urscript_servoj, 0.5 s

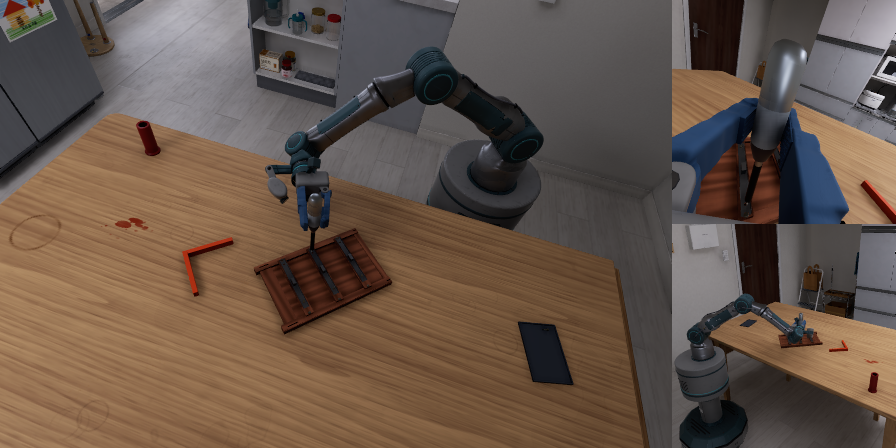R joints 60 52 77 92 84 51, 587 -477 176, 91 40 -4, 40 -92 0, 29. Torso joints 11. Base. Camera 1109 -304 887, -60 -12 -79, -31 95 9
servoj([1.0525, 0.9101, 1.3454, 1.6056, 1.4634, 0.8842])
rq_move(173)
set_torso([0.011])
set_base([0.000, 0.000, 0.0000])

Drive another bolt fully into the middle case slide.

servoj([1.0507, 0.9093, 1.3578, 1.6074, 1.4625, 0.8739])
rq_move(254)
